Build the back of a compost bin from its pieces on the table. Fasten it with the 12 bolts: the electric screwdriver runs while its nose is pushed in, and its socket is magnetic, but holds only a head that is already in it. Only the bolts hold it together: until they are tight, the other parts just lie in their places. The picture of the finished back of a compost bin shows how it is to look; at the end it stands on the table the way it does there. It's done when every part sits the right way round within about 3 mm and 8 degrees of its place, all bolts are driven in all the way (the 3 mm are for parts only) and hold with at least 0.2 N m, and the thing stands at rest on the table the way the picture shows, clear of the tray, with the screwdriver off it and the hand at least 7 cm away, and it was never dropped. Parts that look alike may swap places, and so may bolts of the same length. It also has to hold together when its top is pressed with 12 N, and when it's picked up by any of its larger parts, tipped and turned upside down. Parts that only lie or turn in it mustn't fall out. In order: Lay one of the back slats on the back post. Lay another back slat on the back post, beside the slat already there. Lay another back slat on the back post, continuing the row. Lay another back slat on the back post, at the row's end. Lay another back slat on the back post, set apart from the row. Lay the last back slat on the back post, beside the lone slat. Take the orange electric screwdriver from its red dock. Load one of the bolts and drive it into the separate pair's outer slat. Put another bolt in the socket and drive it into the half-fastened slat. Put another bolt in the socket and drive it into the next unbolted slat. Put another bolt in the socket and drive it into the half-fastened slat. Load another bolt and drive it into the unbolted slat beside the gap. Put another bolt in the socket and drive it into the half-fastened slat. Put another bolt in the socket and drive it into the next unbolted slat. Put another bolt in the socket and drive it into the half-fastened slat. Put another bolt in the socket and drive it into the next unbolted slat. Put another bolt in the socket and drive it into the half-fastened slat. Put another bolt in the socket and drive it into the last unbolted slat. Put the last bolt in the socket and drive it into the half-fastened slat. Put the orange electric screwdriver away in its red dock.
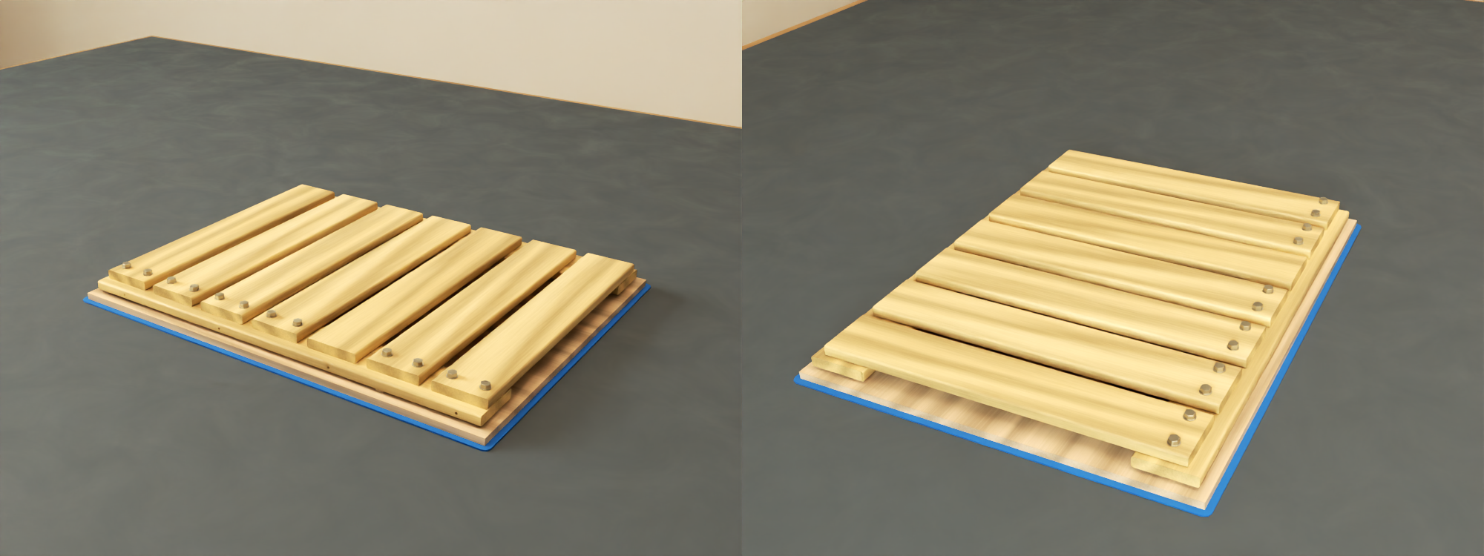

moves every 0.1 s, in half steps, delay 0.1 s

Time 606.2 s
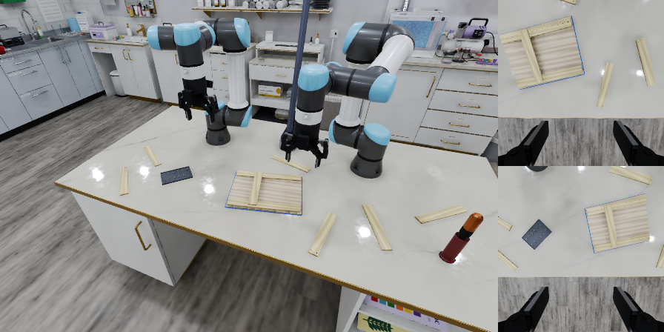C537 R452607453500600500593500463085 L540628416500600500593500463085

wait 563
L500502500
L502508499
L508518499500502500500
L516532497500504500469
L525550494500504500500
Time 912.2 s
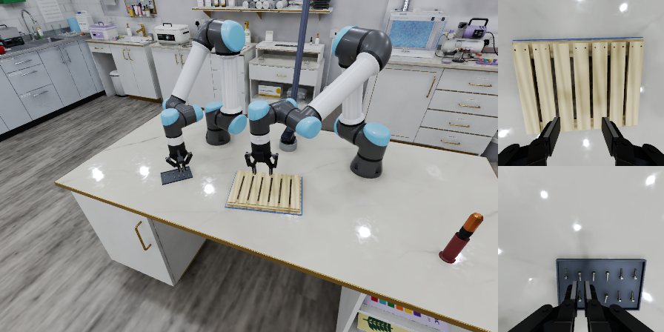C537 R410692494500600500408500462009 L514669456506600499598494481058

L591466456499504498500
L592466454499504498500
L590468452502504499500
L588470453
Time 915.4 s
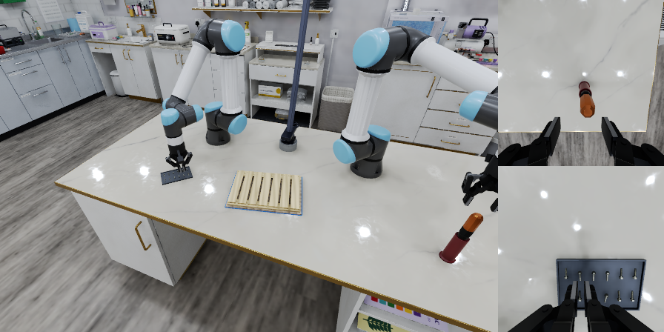C537 R410692494500600500408500462009 L665641379499600500592501462058

L505512496
L500504500
hold
L500500500
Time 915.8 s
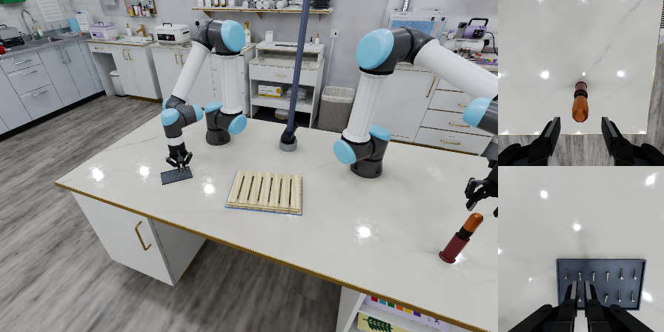C537 R410692494500600500408500462009 L667643378499600500592501462058

hold
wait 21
L500500500500500500492
L500508500
L498516501
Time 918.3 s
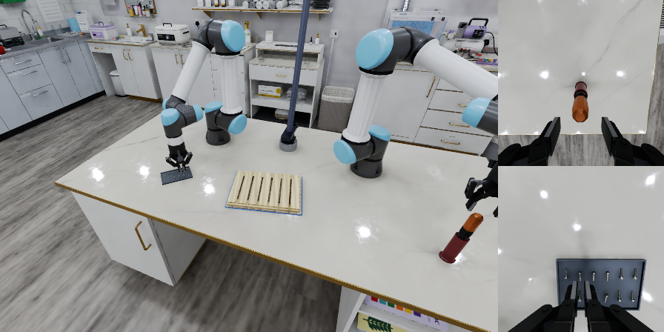C537 R410692494500600500408500462009 L667643378499600500592500462049

L498524501500502500500
L501528502
L501530502501502497500
L500530500
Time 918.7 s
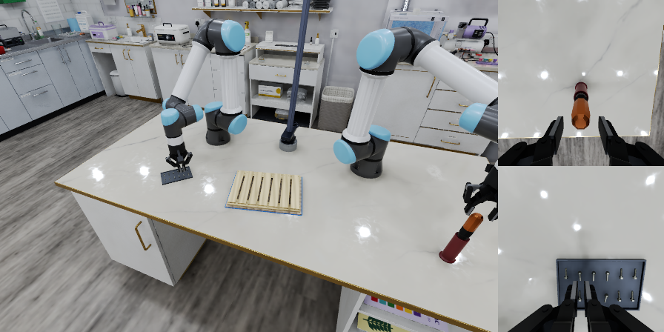C537 R410692494500600500408500462009 L667649378500600500592500461050

L499528498
L497524499
L498518501
L499514503
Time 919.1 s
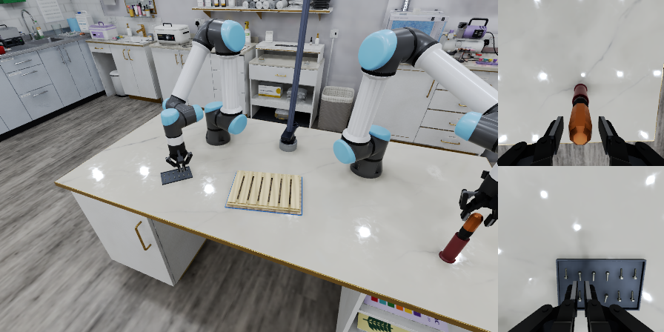C537 R410692494500600500408500462009 L666654378500600501592500460050

L500508500
L501504497
L502502499
hold
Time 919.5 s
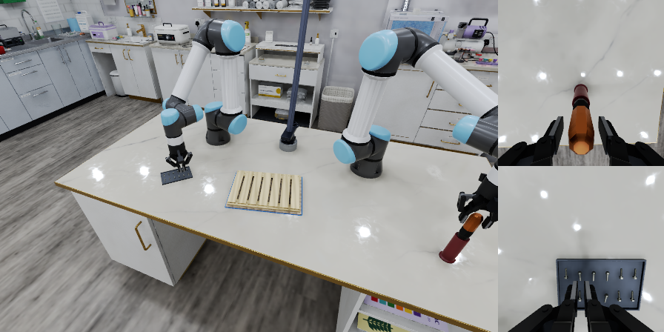C537 R410692494500600500408500462009 L666656378500600500592500460050

L501502502
L501502502500500500460
hold
hold
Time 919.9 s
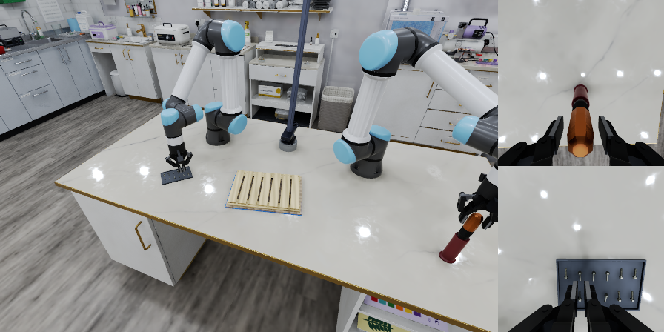C537 R410692494500600500408500462009 L667656378500600500592500460031

hold
hold
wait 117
R500504500 L500498500
R500510500500498500500 L498496501
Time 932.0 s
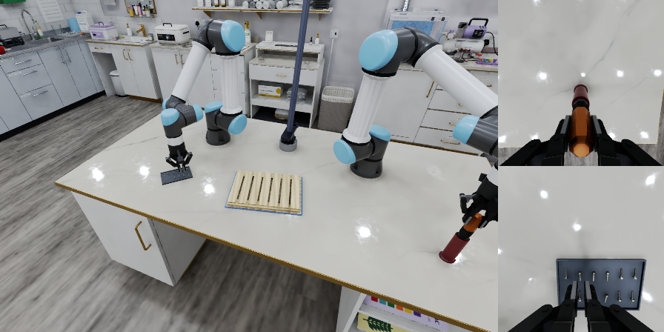C537 R410692494500600500408500462009 L667656378500600500592500460029

R501514502500494500500 L498484501
R501514502500492500500 L498468501
R501514502500492500500 L500444500
R501514502501492502500 L502424499
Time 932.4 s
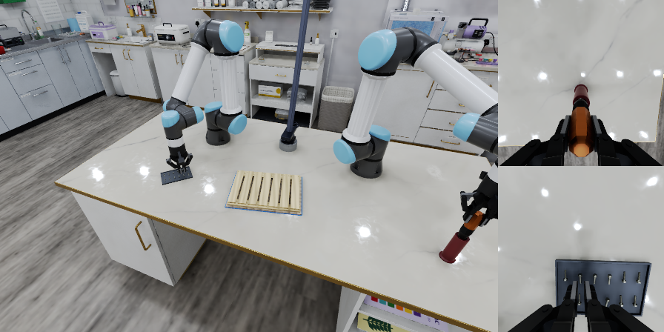C537 R410695494500600500409500458009 L666652379500600500592500460029

R500512500 L501410497
R502510499500498500500 L499402498
R500508500 L497402499
R499504498 L497408499501502502500
